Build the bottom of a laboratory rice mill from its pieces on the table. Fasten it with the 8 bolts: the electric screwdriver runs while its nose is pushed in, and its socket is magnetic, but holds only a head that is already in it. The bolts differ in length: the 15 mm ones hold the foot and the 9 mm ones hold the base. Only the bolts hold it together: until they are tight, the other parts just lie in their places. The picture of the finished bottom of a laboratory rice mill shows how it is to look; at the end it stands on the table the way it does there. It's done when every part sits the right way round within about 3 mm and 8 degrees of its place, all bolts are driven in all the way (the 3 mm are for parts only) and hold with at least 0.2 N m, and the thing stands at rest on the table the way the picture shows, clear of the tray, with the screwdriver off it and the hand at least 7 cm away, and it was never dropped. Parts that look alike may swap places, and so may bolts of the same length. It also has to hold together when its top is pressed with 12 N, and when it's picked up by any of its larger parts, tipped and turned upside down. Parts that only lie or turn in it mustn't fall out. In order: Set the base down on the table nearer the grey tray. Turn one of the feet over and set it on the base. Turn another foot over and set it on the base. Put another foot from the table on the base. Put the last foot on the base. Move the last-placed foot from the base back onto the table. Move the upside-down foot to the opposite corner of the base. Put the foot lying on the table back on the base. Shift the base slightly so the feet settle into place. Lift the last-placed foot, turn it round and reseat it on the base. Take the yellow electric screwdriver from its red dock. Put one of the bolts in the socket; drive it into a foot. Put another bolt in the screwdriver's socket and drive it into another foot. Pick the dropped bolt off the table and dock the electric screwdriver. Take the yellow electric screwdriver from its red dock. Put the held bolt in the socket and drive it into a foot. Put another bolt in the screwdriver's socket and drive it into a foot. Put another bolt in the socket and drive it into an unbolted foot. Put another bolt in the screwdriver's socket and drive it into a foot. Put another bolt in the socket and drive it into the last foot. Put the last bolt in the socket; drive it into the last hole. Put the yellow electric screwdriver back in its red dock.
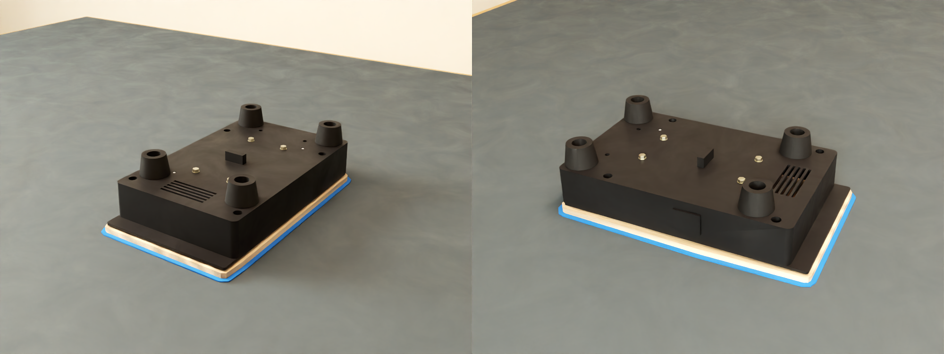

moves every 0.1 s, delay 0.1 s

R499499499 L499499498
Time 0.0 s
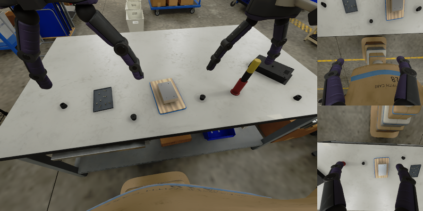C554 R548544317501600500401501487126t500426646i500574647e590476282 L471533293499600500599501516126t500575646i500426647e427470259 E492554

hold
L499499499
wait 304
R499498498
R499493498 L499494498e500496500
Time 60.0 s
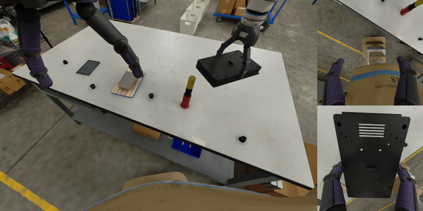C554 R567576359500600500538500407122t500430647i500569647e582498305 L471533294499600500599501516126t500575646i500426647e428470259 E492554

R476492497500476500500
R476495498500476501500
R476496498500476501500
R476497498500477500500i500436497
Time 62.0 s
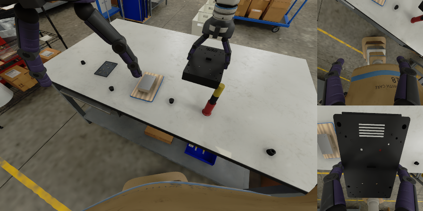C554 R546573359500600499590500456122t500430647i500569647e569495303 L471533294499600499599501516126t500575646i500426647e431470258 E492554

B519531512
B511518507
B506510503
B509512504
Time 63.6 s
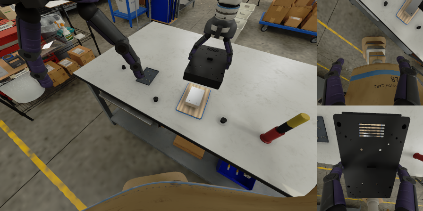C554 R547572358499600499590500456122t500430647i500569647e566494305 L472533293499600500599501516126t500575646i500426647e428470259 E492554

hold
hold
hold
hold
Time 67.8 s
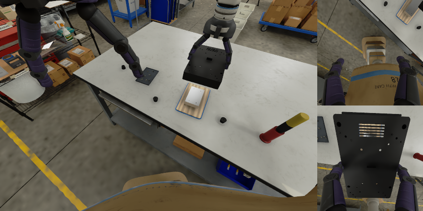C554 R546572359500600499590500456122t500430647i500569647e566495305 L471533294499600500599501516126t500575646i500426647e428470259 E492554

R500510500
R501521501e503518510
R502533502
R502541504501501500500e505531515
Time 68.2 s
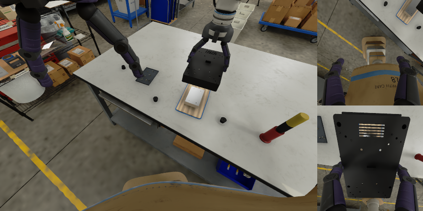C554 R547578359500600499590500456122t500430647i500569647e567498307 L471533294499600500599501516126t500575646i500426647e428470259 E492554

R502546506
R503547507e498538515
R502547507
R502544505501501500500e493539510
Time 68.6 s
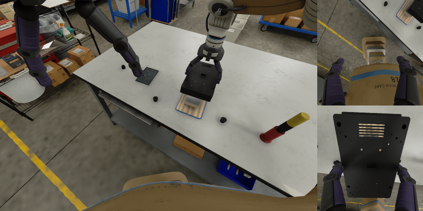C554 R548597362500600499590500456122t500430647i500569647e569512313 L471533294499600500599501516126t500575646i500426647e428470259 E492554

R501541504 Le501501501
R501535503
R501529501
R500518501
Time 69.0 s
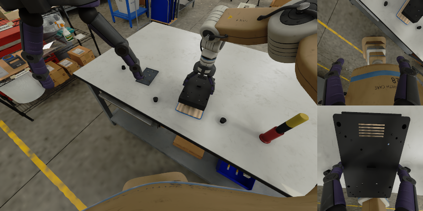C554 R549617365500600499589500455122t500430647i500569647e567528316 L471534294499600499599501516126t500575646i500426647e428470259 E492554

R500517497
R499515498
R500514498
R499511498
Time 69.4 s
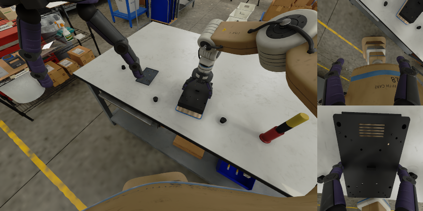C554 R549624365500600499589500455122t500430647i500569647e565534317 L471533294499600500599501516126t500575646i500426647e428470259 E492554

R500507498
R500503498
hold
hold
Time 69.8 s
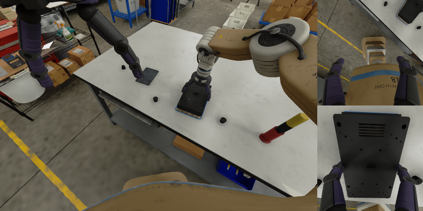C554 R549630365500600500589500455122t500430647i500569647e564537316 L471533294499600500599501516126t500575646i500426647e428470259 E492554

hold
hold
R500498498
hold
hold
hold
hold
hold
hold
hold
Ri500435497
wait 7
R500499498
R500500498
R499501498
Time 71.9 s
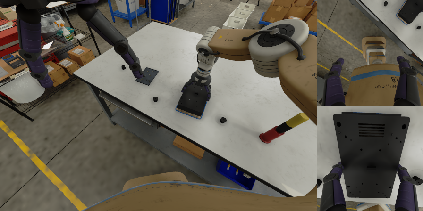C554 R549630366500600500589500455122t500430647i500569647e564537317 L471533294499600500599501516126t500575646i500426647e428470259 E492554

R499501498
R500501497
R500500497
R500500497
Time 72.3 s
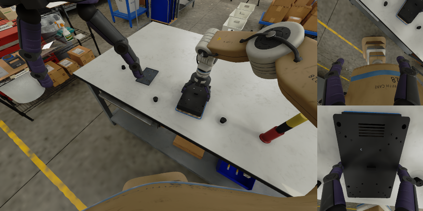C554 R549631366500600500589500455122t500430647i500569647e563538316 L471533294499600500599501516126t500575646i500426647e428470259 E492554

R499500498
R499500498
R499501498
R500498498
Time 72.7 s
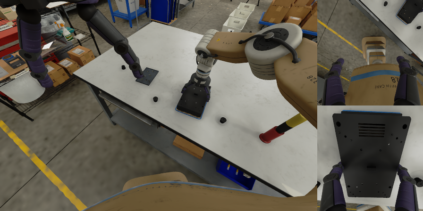C554 R549632366500600500589500455122t500430647i500569647e563539317 L471533294499600500599501516126t500575646i500426647e428470259 E492554

R500497498
hold
hold
hold
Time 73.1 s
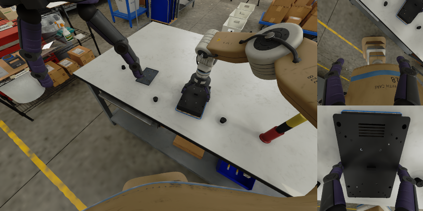C554 R549632366500600500589500455122t500430647i500569647e563539316 L471533294499600500599501516126t500575646i500426647e428470259 E492554

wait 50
R499497498500500499500
hold
R499498498t500521504i500463504
Rt500502500i500496501
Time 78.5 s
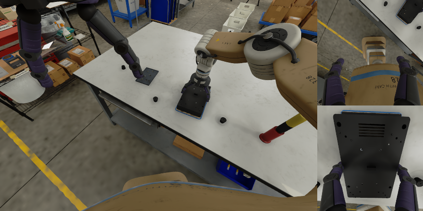C554 R549632366500600500589500455123t500430647i500569647e562539316 L471533294499600500599501516126t500575646i500426647e428470259 E492554

Rt500498500i500502500
Rt500496500i500503500
Rt500491496i500508497
Rt500489494i500510495
Rt500492495i500510494
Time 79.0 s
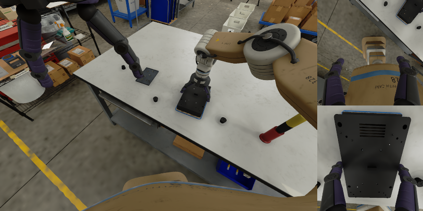C554 R548632366500600500589500455126t500425646i500575646e562539316 L471533294499600500599501516126t500575646i500426647e428470259 E492554

Ri500505497
Ri500501499
hold
hold
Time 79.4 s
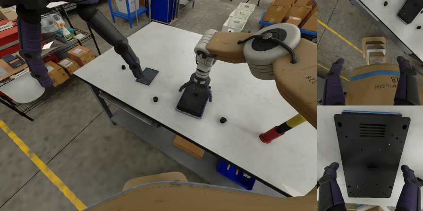C554 R548632366500600500589500455126t500416641i500583641e562539316 L471533294499600500599501516126t500575646i500426647e428470259 E492554

hold
R500495497
R500489497
R499483497
R498476498e502490500
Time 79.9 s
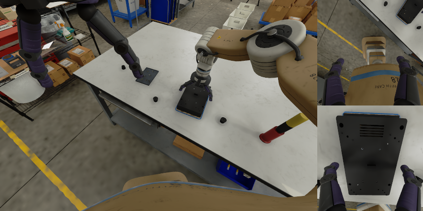C554 R549629366500600500589499455126t500416641i500583641e563537316 L471533294499600500599501516126t500575646i500426647e428470259 E492554

R500471495500498500500 Le501501501
R502468490500494500500
R504464484500488500500
R506465476500480500500
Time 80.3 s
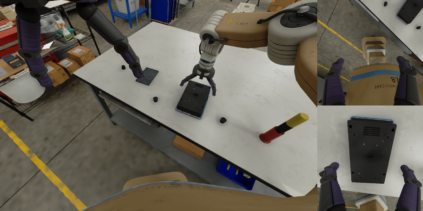C554 R549617364500600501592500460126t500416641i500583641e568529316 L471533294499600500599501516126t500575646i500426647e428470259 E492554

R508462471499475500500
R509461468499471500500
R509461468499471500500
R507460468499471500500
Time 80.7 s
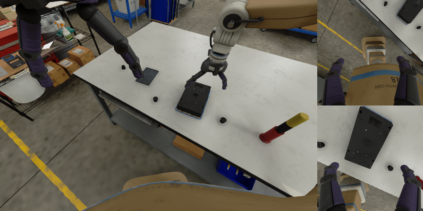C554 R552601352500600502600500498126t500416641i500583641e583514312 L471533294499600499599501516126t500575646i500426647e428470259 E492554

R506460469499471500500
R506461469498470500500
R507462469498471500500e512469478
R507463470499472500500e510467475
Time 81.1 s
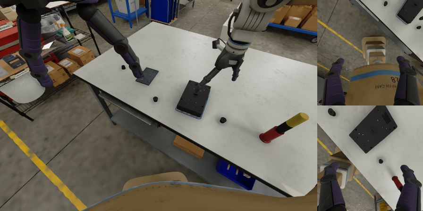C554 R555585339499600501591500540126t500416641i500583641e593502304 L471533294499600499599501516126t500575646i500426647e428470259 E492554

R506468473499476499500
R504477481498483499500
R502486489498490500500
R501494495499496500500
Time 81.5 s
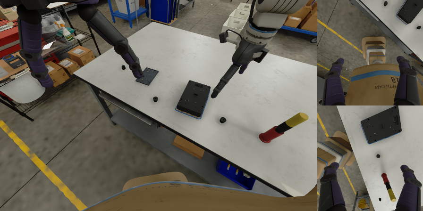C554 R558573330499600501575500566126t500416641i500583641e598492295 L471533294499600500599501516126t500575646i500426647e427470260 E492554

hold
hold
hold
B500500499
B502503493
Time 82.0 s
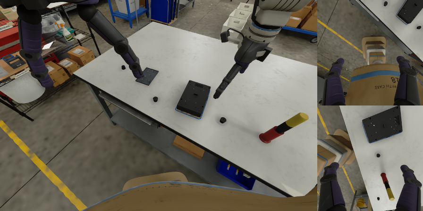C554 R558573329499600500573500568126t500416641i500583641e599491294 L471533294499600500599501516126t500575646i500426647e427470259 E492554

B506508482
B510513470
R497498500 B514517459
R498498499 B517521449
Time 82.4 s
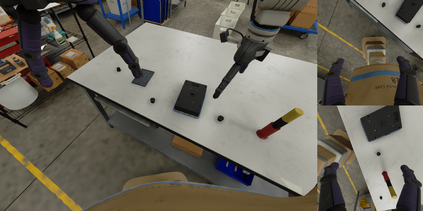C554 R558573330499600500573500568126t500416641i500583641e598491295 L471533294499600500599501516126t500575646i500426647e427470258 E492554

B520525440
B523528433
B525530427
B527531422
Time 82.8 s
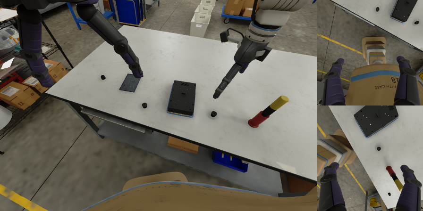C554 R558572329499600500573500568126t500416641i500583641e598491296 L471533294499600500599501516126t500575646i500426647e428470257 E492554

B527532422
B527532422
B526530425
B524528431
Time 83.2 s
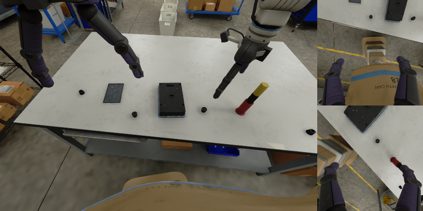C554 R558572329499600500573500568126t500416641i500583641e599491296 L471533294499600499599501516126t500575646i500426647e429470257 E492554

B521526437
B518523446
B515519456
B511514466
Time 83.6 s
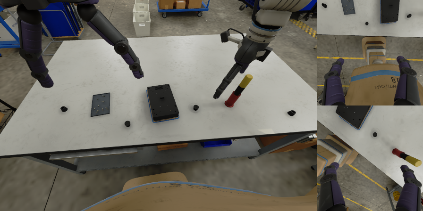C554 R558572329499600500573500568126t500416641i500583641e599491295 L471533294499600499599501516126t500575646i500426647e429470257 E492554

B507509478
B504504490
hold
hold
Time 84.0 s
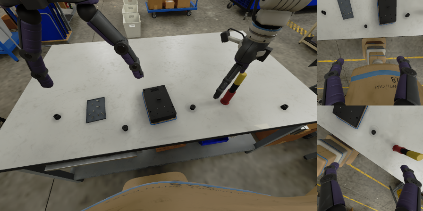C554 R558572329499600500573500568126t500416641i500583641e599491293 L471533294499600500599501516126t500575646i500426647e428470259 E492554

hold
hold
hold
hold
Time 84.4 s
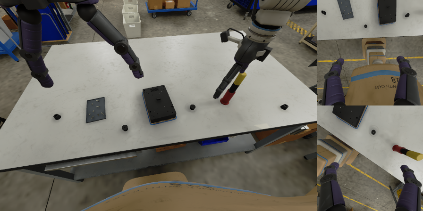C554 R558572329499600500573500568126t500416641i500583641e598491294 L471533294499600500599501516126t500575646i500426647e428470259 E492554

hold
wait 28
L498503500500498500500t500489500i500512500
L498509502500495500500t500491503i500514504e495503505
L496519505500489500500t500482504i500528505e491505509
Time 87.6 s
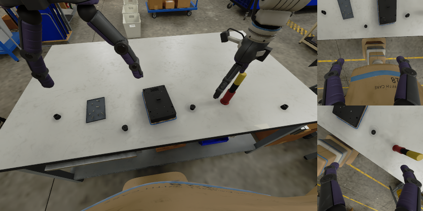C554 R558572329499600500573500568126t500416641i500583641e598491294 L471534294499600500599501517126t500572646i500429647e427470260 E492554

L493530508500484500500t500470502i500545500e487510514
L492538511501479499500t500473501i500541498e486513517
L492541512501477499500t500473496i500538490e488515519
L492542513501477500500t500473490i500530483
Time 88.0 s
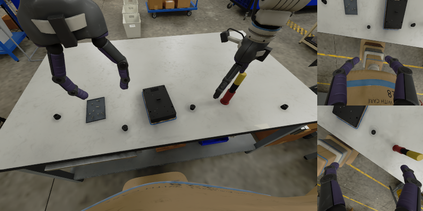C554 R558572329499600500573500568126t500416641i500583641e598491294 L469546298499600499592502539052t500541650i500472650e423474265 E492554

L492541513500477500500t500467485i500530480
L492543513500476499500t500500499i500484505
L491543513501476499500t500520505i500466511
L492542513501476500500i500468510
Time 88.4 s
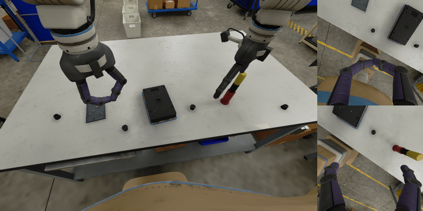C554 R558572329499600500573500568126t500416641i500583641e598491294 L466565304499600498573502568000t500513641i500499636e419483276 E492554

L493542513501476500500t500511502
L494544513501476500500
L493543512501477500500
L493542512501477500500e501528516
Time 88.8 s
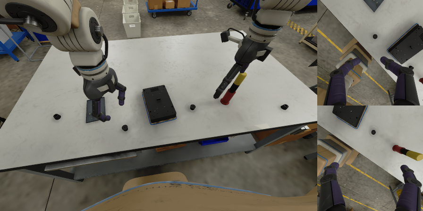C554 R558572329499600500573500568126t500416641i500583641e599491293 L463585310499600498544502590049t500534646i500468646e418496286 E492554

L494543512501476500500
L494542512501477500500
L493542513501477500500
L492540513502479500500
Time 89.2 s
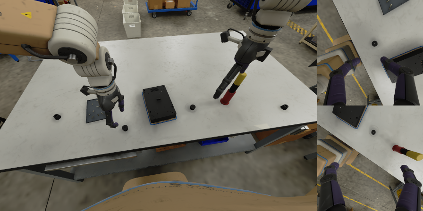C554 R558573329499600500573500568126t500416641i500583641e599491293 L460604316500600498510502599050t500534646i500467646e419509292 E492554

L492539511502482500500
L495534507501488500500
L497529502501494500500
L499521500501498500500
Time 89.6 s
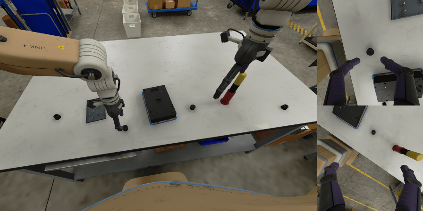C554 R558573329499600500573500568126t500416641i500583641e599491293 L458621321500600498484502599050t500534646i500467646e420523296 E492554

L499514499
L499507499
hold
hold
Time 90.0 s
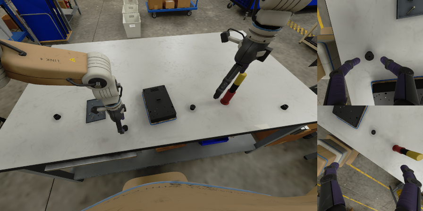C554 R558573329499600500573500568126t500416641i500583641e599491293 L457629321499600499482501598050t500534646i500467646e420528297 E492554

hold
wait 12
L500500498
L500503498t500499500i500501500
L501506497t500497500i500504500
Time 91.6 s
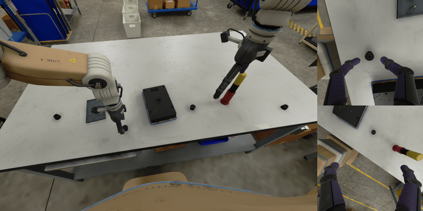C554 R558573329499600500573500568126t500416641i500583641e599491293 L458629321499600499482501598050t500534646i500467646e420528297 E492554

L501509497t500493499i500509499
L501510498t500491498i500512498
L500510499t500491498i500513497
L499509499t500502501i500496501
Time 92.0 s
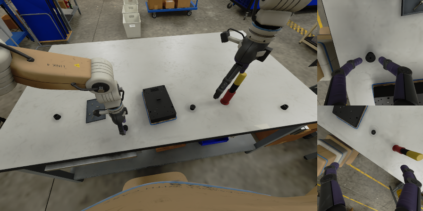C554 R558573329499600500573500568126t500416641i500583641e599491293 L458633320500600499482501598036t500527645i500475645e422531297 E492554

L500507498
L500505498
L499504499
hold
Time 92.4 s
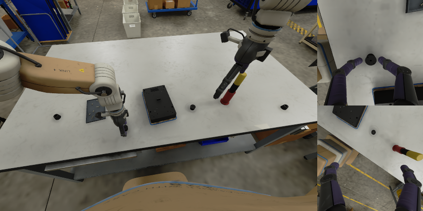C554 R558573329499600500573500568126t500416641i500583641e599491293 L458636320499600499482501598038t500528646i500473646e422534297 E492554

hold
Lt500498500i500501500
Lt500495500i500505500
Lt500495500
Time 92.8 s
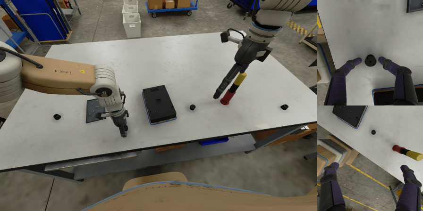C554 R558573329499600500573500568126t500416641i500583641e599491293 L458637320499600499482501598040t500528646i500472646e422535297 E492554

Lt500495500i500505500
Lt500495500i500505500
Lt500495500i500505500
Lt500495500i500505500
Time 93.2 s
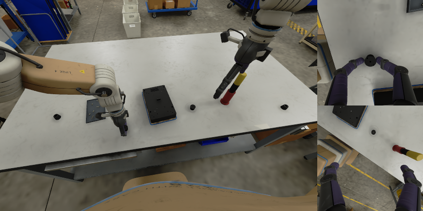C554 R558573329499600500573500568126t500416641i500583641e599491293 L458637320499600499482501598026t500521646i500478646e422535297 E492554

Lt500495500i500505500
Lt500497499i500504499
Lt500494497i500508497
Lt500491496i500513495
hold
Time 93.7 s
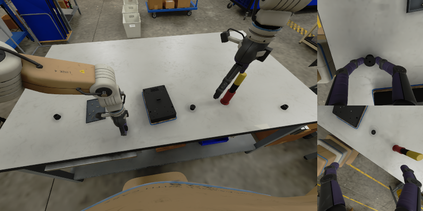C554 R558573329499600500573500568126t500416641i500583641e599491293 L458637320499600499482501598022t500519646i500480647e422535297 E492554

L500497499i500513495
L500493499
L499490499i500513496
L498486499t500491497
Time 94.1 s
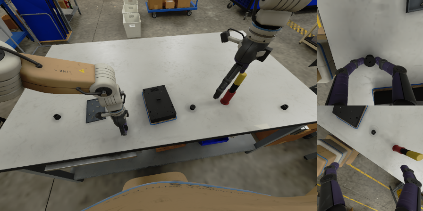C554 R558573329499600500573500568126t500416641i500583641e599491293 L458636320499600499482501598021t500518646i500481646e422534297 E492554

L498483499e499487499
L499487498
L499493499
hold
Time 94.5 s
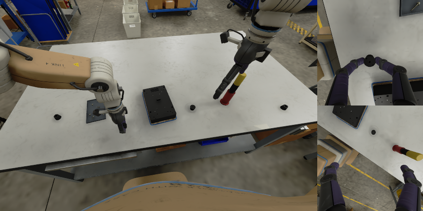C554 R558573329499600500573500568126t500416641i500583641e599491294 L458632321500600499482501598021t500518646i500481646e421530297 E492554

hold
hold
hold
hold
hold
hold
hold
hold
hold
hold
hold
hold
hold
Lt500492497
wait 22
Li500514495
hold
hold
hold
hold
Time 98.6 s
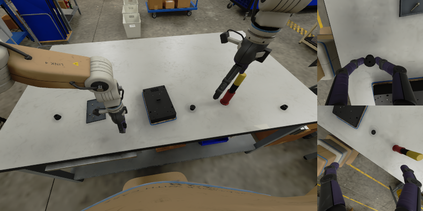C554 R558573329499600500573500568126t500416641i500583641e599491294 L458631320499600499482501598021t500518646i500481646e421530297 E492554

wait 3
R497498499500501502500t500512505i500489505 L500497499
R494498499499504505500t500513505i500488505 L500493499
R488499500497508511500i500489504 L500487498
R481500501495513518500i500490502 L499479498500499499500
R476500502493517523500t500502501i500486501 L501473499500498496500
